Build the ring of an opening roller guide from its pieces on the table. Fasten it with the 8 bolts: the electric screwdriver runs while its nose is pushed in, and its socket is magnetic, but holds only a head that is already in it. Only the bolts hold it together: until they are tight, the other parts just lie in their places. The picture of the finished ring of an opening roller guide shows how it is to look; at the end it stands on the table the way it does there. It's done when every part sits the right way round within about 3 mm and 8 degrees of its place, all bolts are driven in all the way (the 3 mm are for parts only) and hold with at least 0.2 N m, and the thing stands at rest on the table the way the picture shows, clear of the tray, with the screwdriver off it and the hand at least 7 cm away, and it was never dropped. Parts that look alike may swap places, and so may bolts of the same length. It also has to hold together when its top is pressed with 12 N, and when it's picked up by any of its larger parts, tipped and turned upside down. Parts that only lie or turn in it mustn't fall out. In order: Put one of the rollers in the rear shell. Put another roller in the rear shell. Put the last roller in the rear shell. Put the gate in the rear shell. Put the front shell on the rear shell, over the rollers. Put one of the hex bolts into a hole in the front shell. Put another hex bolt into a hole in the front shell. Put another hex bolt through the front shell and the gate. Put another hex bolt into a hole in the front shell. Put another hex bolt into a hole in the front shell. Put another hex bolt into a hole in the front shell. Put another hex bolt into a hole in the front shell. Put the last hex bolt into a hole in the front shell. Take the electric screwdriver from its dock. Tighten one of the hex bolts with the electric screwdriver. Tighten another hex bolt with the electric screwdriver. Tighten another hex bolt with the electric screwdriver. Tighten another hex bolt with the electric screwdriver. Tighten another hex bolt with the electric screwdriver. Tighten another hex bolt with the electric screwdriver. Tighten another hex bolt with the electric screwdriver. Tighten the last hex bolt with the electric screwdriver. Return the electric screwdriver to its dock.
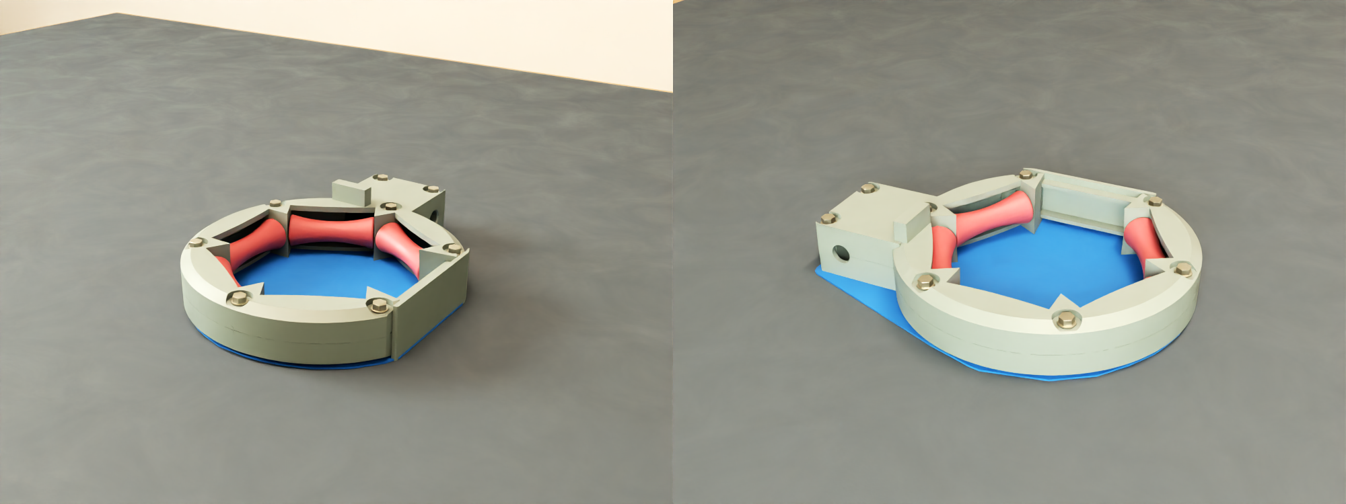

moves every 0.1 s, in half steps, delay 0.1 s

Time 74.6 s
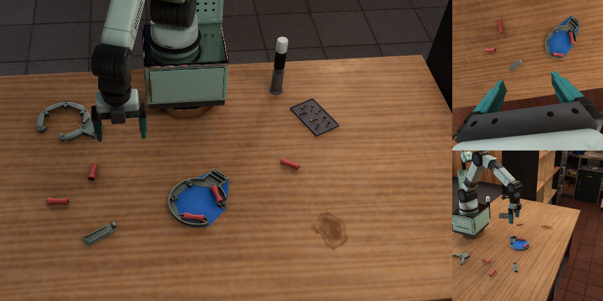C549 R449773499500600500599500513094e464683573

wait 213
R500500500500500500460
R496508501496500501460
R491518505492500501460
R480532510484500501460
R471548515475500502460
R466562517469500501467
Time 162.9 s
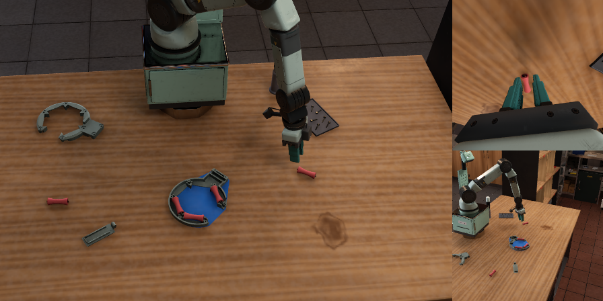C549 R568844548514599492539502592024e535711575

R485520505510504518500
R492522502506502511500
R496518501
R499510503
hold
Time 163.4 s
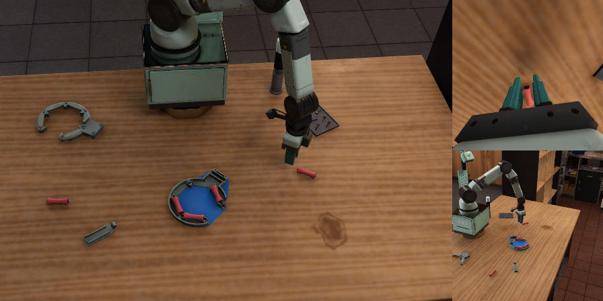C549 R565848549500600500541500591024e541716577

hold
hold
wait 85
R502494499
R502484499499500498500
R505472496496498493500
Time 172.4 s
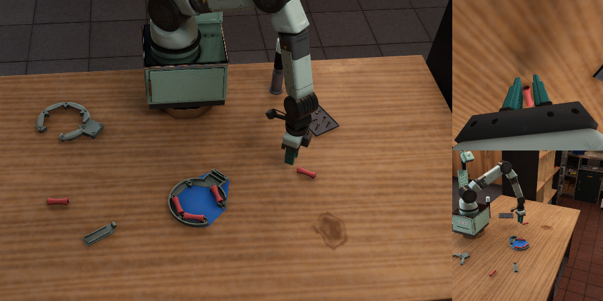C549 R565848549500600500541500591024e541716577

R510466493492498488496
R520468490488498481500
R527476485485496473500
R532482482482494470500
R533486479482494468500
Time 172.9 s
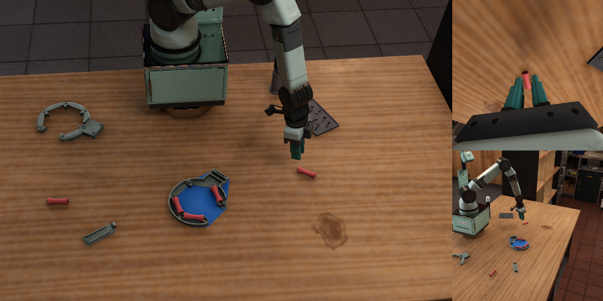C549 R570840547518598490539503592020e534709576

R535490478482496468500
R535492478482496468500
R536494480482494468500
R534496481482494468500
R533496479482494468500e461544437
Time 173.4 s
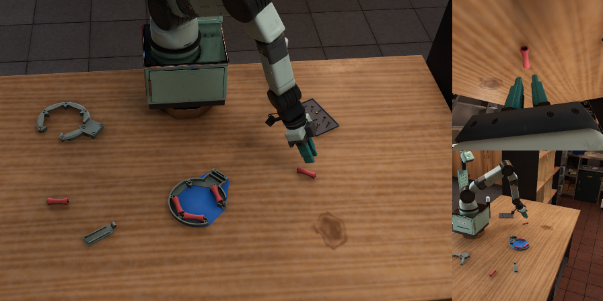C549 R580838541546585475536508593020e523711561

R534494481483494467500
R534494483483496466500
R533496483481496466500
R530504482482494470500
R526510483483494474500
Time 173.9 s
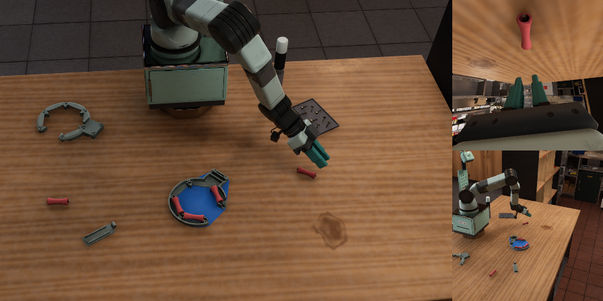C549 R589836536570562465535514593020e515724547

R524520488487496479500
R520528491493498485500
R513528494498500492500
R507522496
R504512499
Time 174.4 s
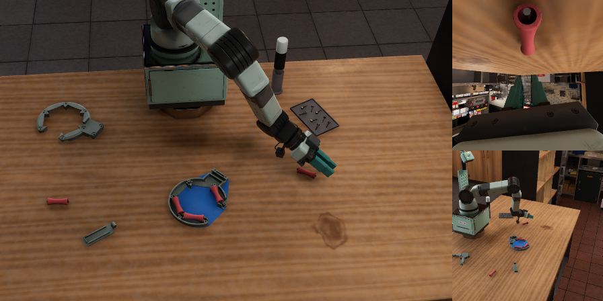C549 R594842533579549462535516592020e515739541

hold
hold
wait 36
R500502500
R504508499
R507514496
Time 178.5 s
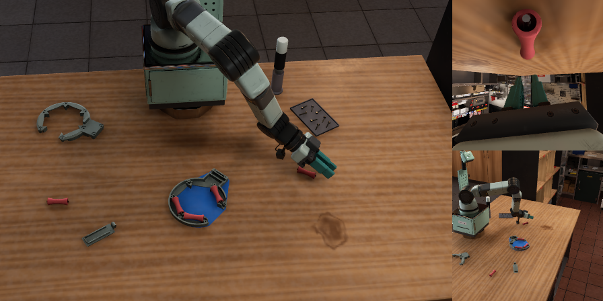C549 R594844533578549462535516592020e516741541

R509520495
R511522494
R508518498
R504510499
hold
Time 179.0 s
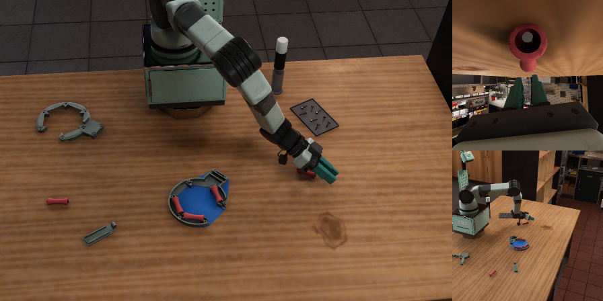C549 R597848532578549462535516592020e518746541

hold
hold
R502500499
hold
R500500500
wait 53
R500500500497500499504
hold
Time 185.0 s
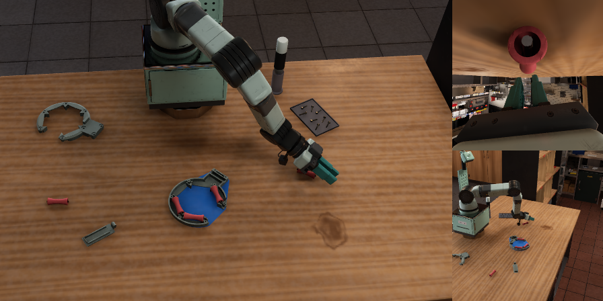C549 R597849532578549462535516592020e518746541

R500500500500500500500
R498494501
R496486501
R493480504503502503500
R489474506505502509500
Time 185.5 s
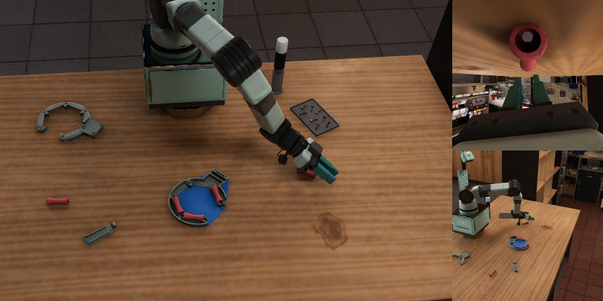C549 R596847532579548462535517592024e517745541

R487478506509502516500
R483488507514504523500
R482496508517506528500
R480500509518506532500
R480502510518504532500
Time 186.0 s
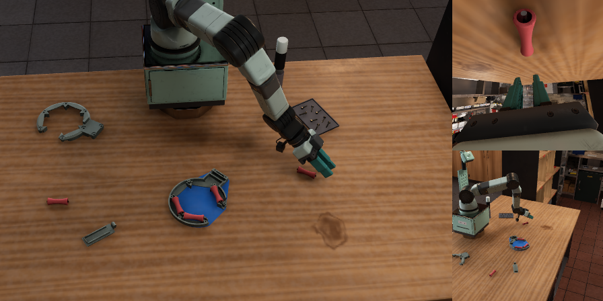C549 R592843534568564465535513593024e519731546

R480502510518506532500
R478502511518506532500
R478500511518506532500
R478500509518506532500
R478500511518504532500
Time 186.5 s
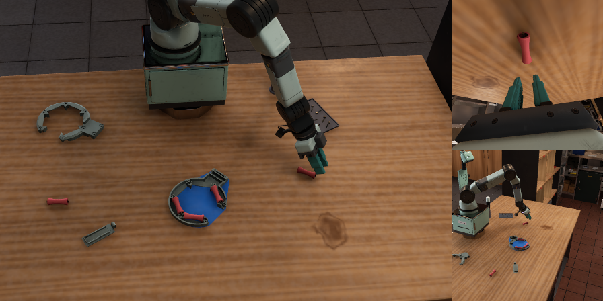C549 R586844537544587476537507593024e527719559

R477500514520504531500
R477502514518506532500
R478502511518506532500
R478504511518506530500
R480512509515504527500
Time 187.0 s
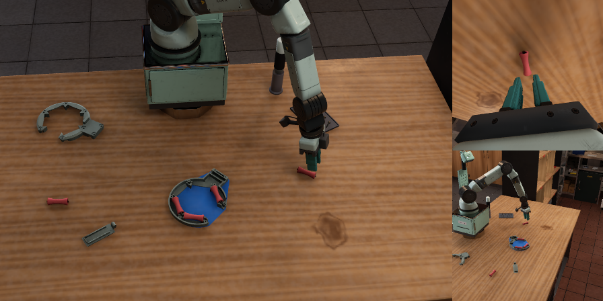C549 R580844540516598491540502591024e541717576

R486520509510502520500
R491522505506502513500
R494518502
R498512501
hold
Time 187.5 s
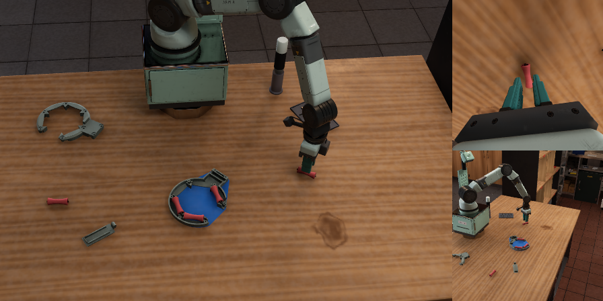C549 R577848541500600499543500590024e547723579

hold
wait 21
R498502501500500500476
R497504499
R499508496
R501512496
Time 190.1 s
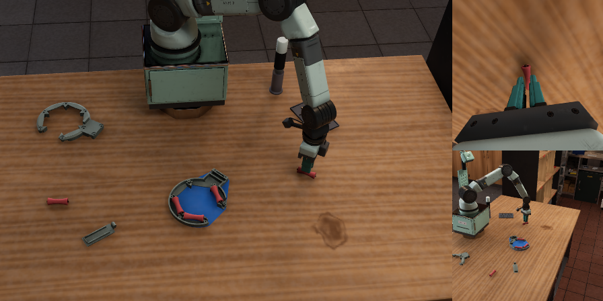C549 R577849541500600499543500590006e547724579

R499514496
R497512497
R499510498
R501506502
R502502506
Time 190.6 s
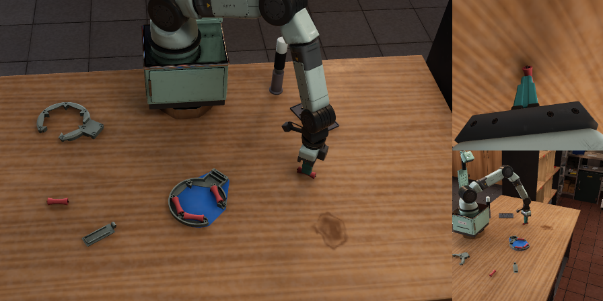C549 R577852540500600499543500590000e547727578

R504502511
R505502515
R506502519
R505502517
R504500513
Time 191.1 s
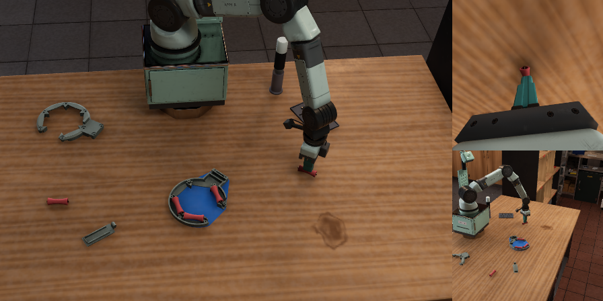C549 R578852544500600499543501590000e548726579

hold
R500496500
R498496494
R496498489
R494500489
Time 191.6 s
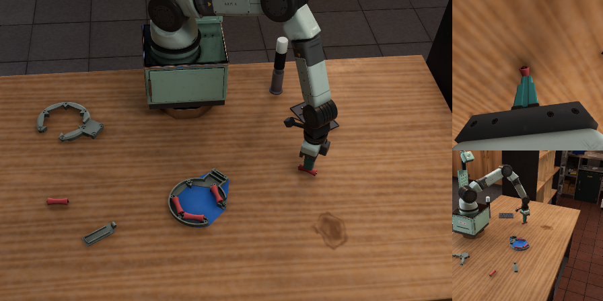C549 R578852544500600499543501590000e548726580

R498504492
R502504499
R506502506
R507500510
R509502514
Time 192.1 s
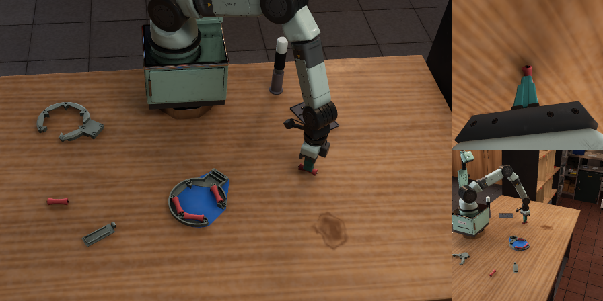C549 R578852544500600499543500590000e548726580

R507502517
R505500517
R504500513
R503498510
R501494502
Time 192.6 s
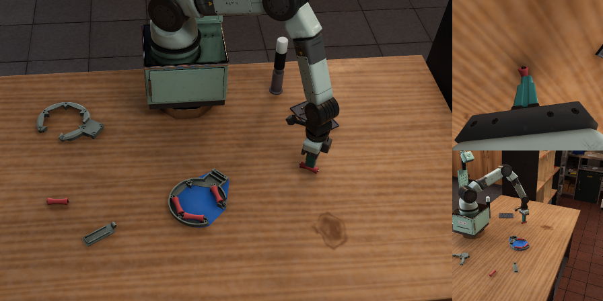C549 R580852548500600499543501590000e549726582

R499488496
R498484494500500500524
R496486495
R496492495
R499496496
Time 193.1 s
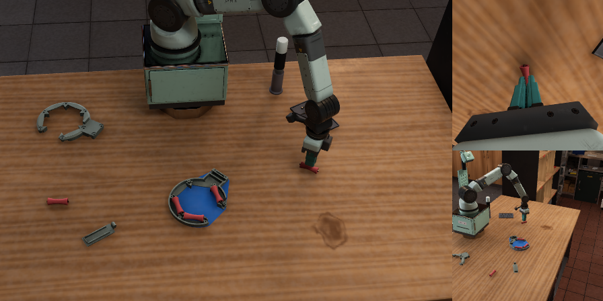C549 R579849547500600499543501590013e548724583

hold
hold
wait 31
R500504500506500498500e499506492
R500512500510500497500
R499520498513502494500
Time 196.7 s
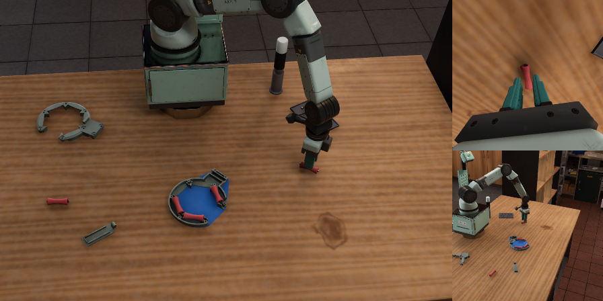C549 R579849546501600502543498590024e548724582

R500526500513502494500
R500524500
R501516502
R500508500501500497500
hold
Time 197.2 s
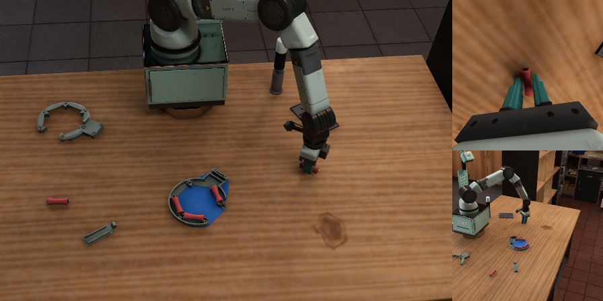C549 R579855547504600509543490590024e546728575

R500500500500500500500
R502500499500500500476
hold
hold
hold
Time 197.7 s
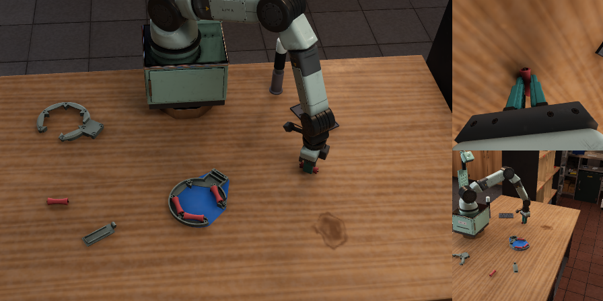C549 R580855546505599509543490590015e546728574

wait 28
R496490499500498500500
R491476499500496500500
R480460496503490501500
R462450491503482503500
R445452484504474501500
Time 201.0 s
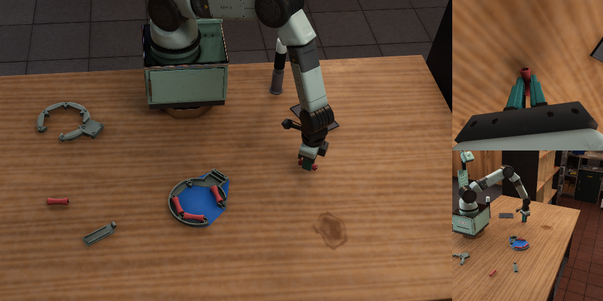C549 R577850546504599510539489591015e544724574

R428462479507468502500
R415474477507466502500
R409484476505464503500
R406492475505464503500
R407498477507464502500
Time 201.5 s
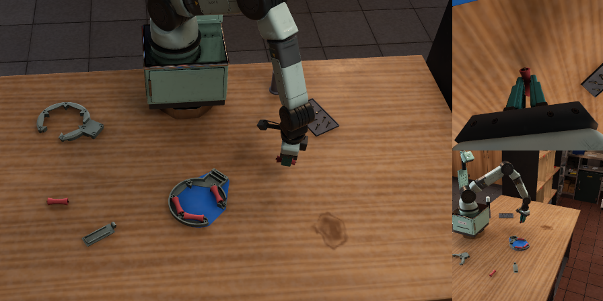C549 R557841541499599515512485598015e531714566

R411500476507466502500e459494469
R412500475505466503500
R411500476505464503500
R408500475507464502500
R411500476507466502500
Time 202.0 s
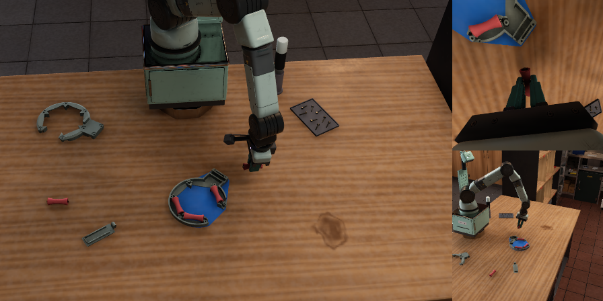C549 R532841534492598519479479595015e518711557

R411502476505466503500
R410502474505464503500
R410500474505464503500
R410500474505466503500e463502482
R409502472507466502500
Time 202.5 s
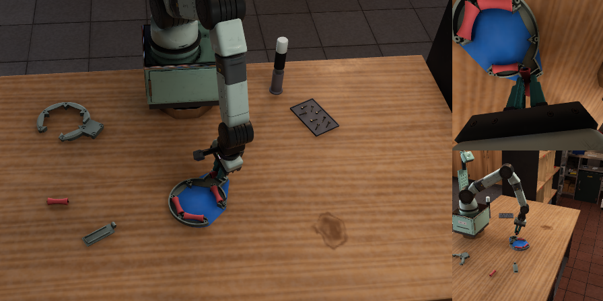C549 R508841528484596521449473582015e505711550

R412508475507466502500
R420518479505468503500
R438528484503476501500
R460536487503484501500
R477534493
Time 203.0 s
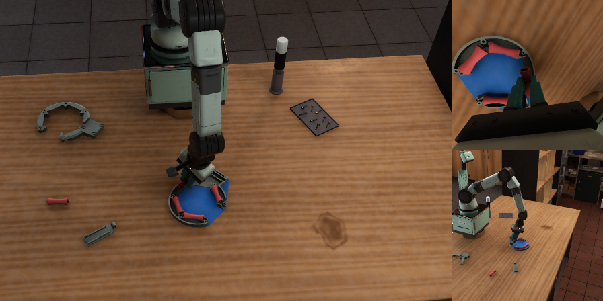C549 R486844522477595520428469562015e495715544

R492522496
R500510500
R501504502
R500500500500498500500
R500500500
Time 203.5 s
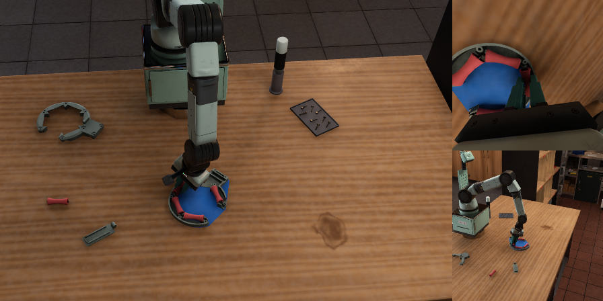C549 R483850521475595520426468559015e495719541

hold
hold
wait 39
R500500500496500501500
R500502500491500505500
R500504500490500507500
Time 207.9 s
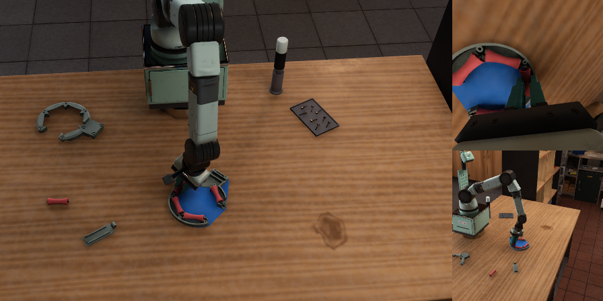C549 R483850521474595518426469559015e495719541

R498506501494500506500
R501506502
R503504503
R503502503
R503504501
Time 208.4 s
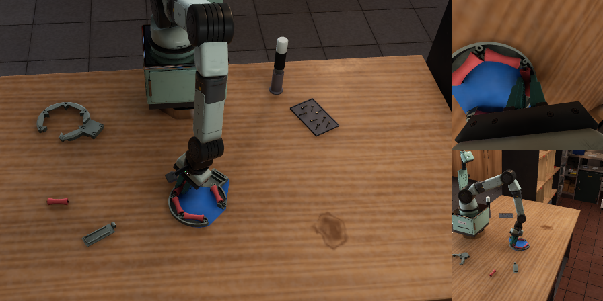C549 R483851521471595514427468560015e500720543

R501506502501500497500
R500508500506500494500
R500510500510502493500
R502508499507500496500
R500506500503500497500
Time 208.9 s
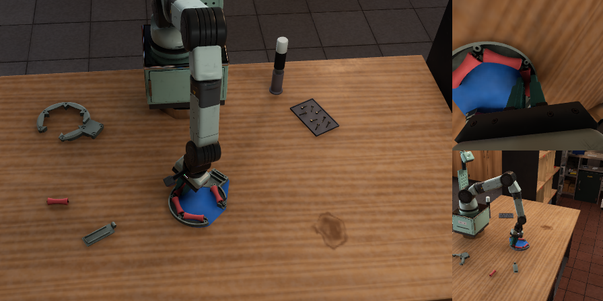C549 R483853521474595519426468560015e497721541

R500504500
R500504500
hold
hold
hold
R500504500
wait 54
R500504500500500500514
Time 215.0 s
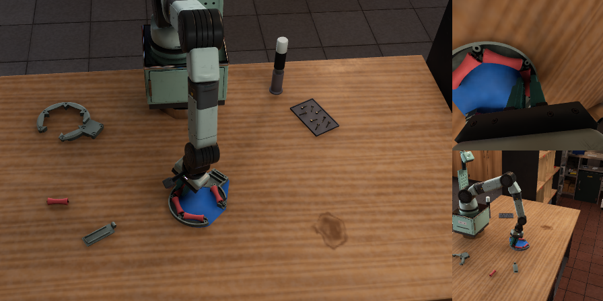C549 R483853521475595520426468559015e495722540

R500504500500500500512
hold
hold
R500498500
R501490497
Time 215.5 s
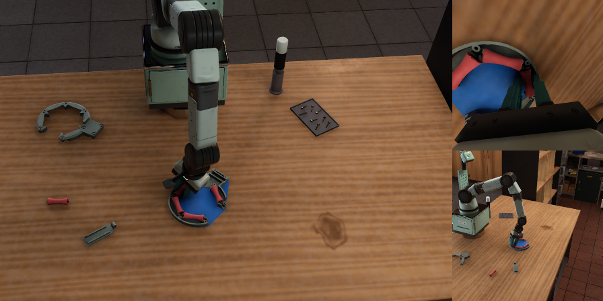C549 R483854521475595520426468559027e495722539

R501478496
R496464495501504496500
R489452493501508489493e458460513
R474452491502512480500
R462462491503516476500
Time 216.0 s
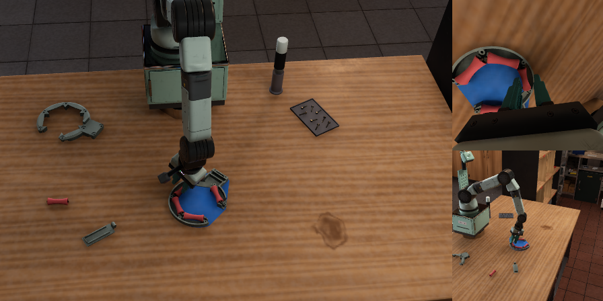C549 R482845520481596521426472562022e490716542

R447474492504520472500
R441482492503520470500
R438490490503520470500
R438494490503520470500
R436496491503520470500
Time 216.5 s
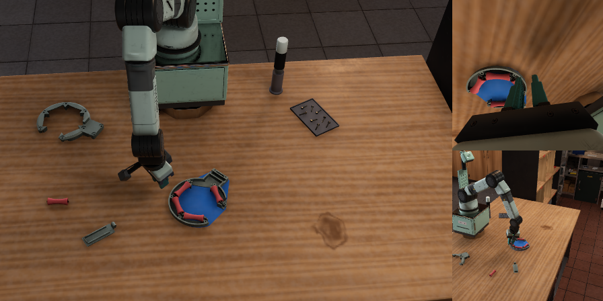C549 R467840517511596524434489574020e459712544

R436496489503520470500
R436496491503520470500
R434496491503520470500e411536524
R436496491504520472500
R434496490503522470500
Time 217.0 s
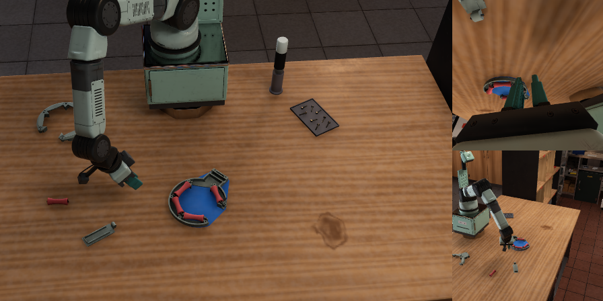C549 R449838515542588522448504585020e431720550

R436496491503520470500
R432496492503520470500
R436494489504520472500
R434494490503520470500
R437494486503520470500
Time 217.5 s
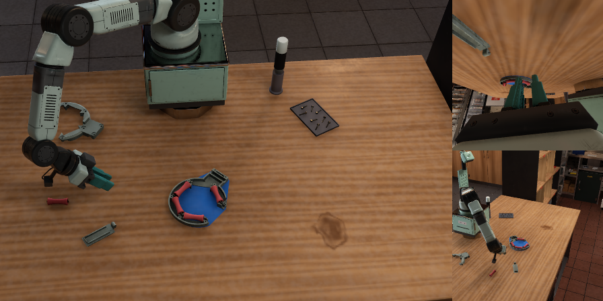C549 R431837512568572513468513594020e412734557

R437496486504520472500
R439500488504518472500
R446508490502518474500
R464520493500514481500
R482526495501508489500
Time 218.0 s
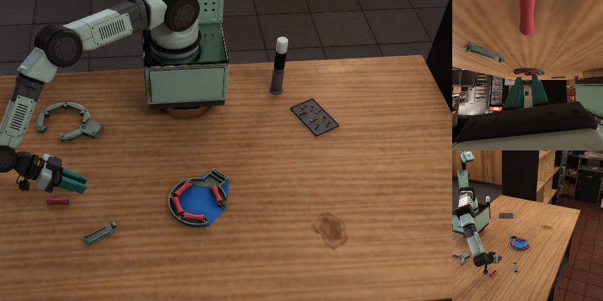C549 R415837509585552501488517598020e401756563

R495526497
R501520497
R502512499500500500500
hold
hold
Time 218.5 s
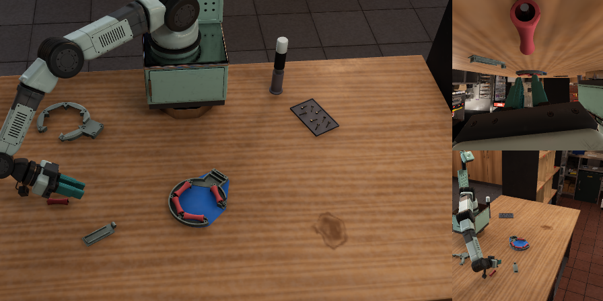C549 R414842509587549500491517598020e401765563

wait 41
R502502499
R502510499
R506520500
R509528501500498500500
R511528501
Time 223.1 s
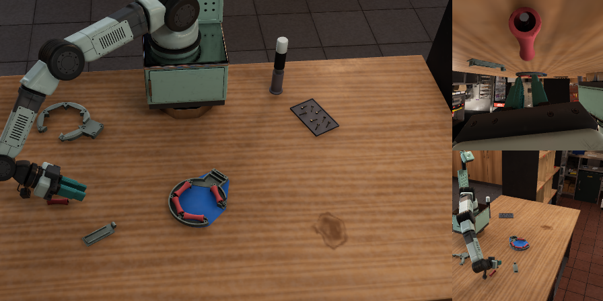C549 R415845509587549500491517598020e401767563

R508520499
R504512501
R502504499
hold
hold
hold
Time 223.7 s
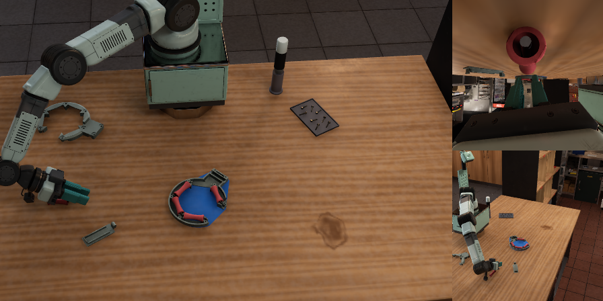C549 R417849509587549501490517598020e402771562

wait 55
R500500500500500500504
hold
hold
hold
hold
R498494501
R496486501
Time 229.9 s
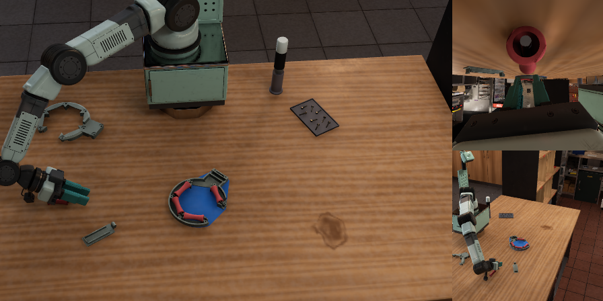C549 R417849509587549501490517598024e402771562

R492478501501500504500
R487472498501502510500
R482478497502502518500
R480486498502504527500
R481496500502506533500
